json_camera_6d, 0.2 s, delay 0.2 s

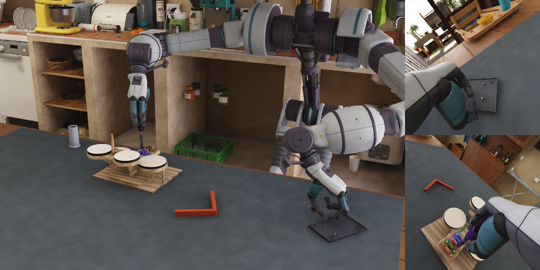R -227 -57 1754, 0 93 38, -11 38 -92, 25, tips 22 36 152, 33 81 154, 9 82 153. L 380 250 1442, 0 94 33, -87 -16 47, 0, tips 24 -45 133, 27 -72 136, 8 -54 93. Base. Camera 1547, 0 -93 -37
{"right": {"position": [-0.227, -0.057, 1.754], "rotation": [0.994, 0.036, -0.100, -0.106, 0.377, -0.920], "gripper": 0.025, "thumb": [0.022, 0.036, 0.152], "index": [0.033, 0.081, 0.154], "middle": [0.009, 0.082, 0.153]}, "left": {"position": [0.380, 0.250, 1.442], "rotation": [-0.497, 0.284, -0.820, -0.868, -0.163, 0.469], "gripper": 0.000, "thumb": [0.024, -0.045, 0.133], "index": [0.027, -0.072, 0.136], "middle": [0.008, -0.054, 0.093]}, "base": [0.000, 0.000, 0.000]}

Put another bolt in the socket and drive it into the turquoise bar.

{"right": {"position": [-0.224, -0.057, 1.754], "rotation": [0.994, 0.037, -0.100, -0.106, 0.377, -0.920], "gripper": 0.010, "thumb": [0.024, 0.065, 0.142], "index": [0.031, 0.070, 0.151], "middle": [0.008, 0.066, 0.147]}, "left": {"position": [0.380, 0.250, 1.442], "rotation": [-0.497, 0.284, -0.820, -0.868, -0.163, 0.469], "gripper": 0.000, "thumb": [0.024, -0.045, 0.133], "index": [0.027, -0.072, 0.136], "middle": [0.008, -0.054, 0.093]}, "base": [0.000, 0.000, 0.000]}
